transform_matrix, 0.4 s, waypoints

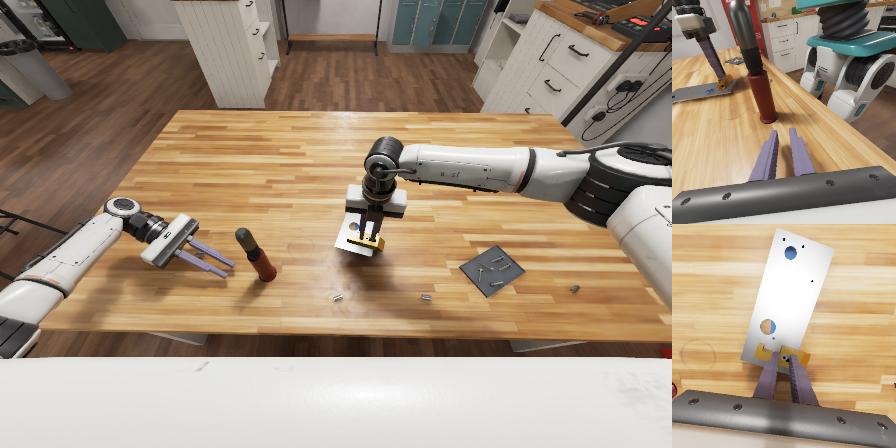R 471 -87 53, 1 0 -100, -14 -99 0, 20. L 379 284 33, -30 -80 -52, -94 35 0, 20. Base. Head 0 55. Camera 142 0 576, 57 0 -82, 0 -100 0
right matrix: 0.990 -0.141 0.006 0.471 -0.141 -0.990 0.003 -0.087 0.005 -0.004 -1.000 0.053; gripper: 0.020
left matrix: -0.175 -0.938 -0.298 0.379 -0.485 0.346 -0.803 0.284 0.857 0.004 -0.515 0.033; gripper: 0.020
base: 0.000 0.000 0.000
head: 0.000 0.960

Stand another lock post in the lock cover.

right matrix: 0.990 -0.141 0.006 0.454 -0.141 -0.990 0.003 -0.103 0.005 -0.004 -1.000 0.117
left matrix: -0.211 -0.965 -0.157 0.393 -0.772 0.263 -0.579 0.309 0.600 -0.001 -0.800 0.041
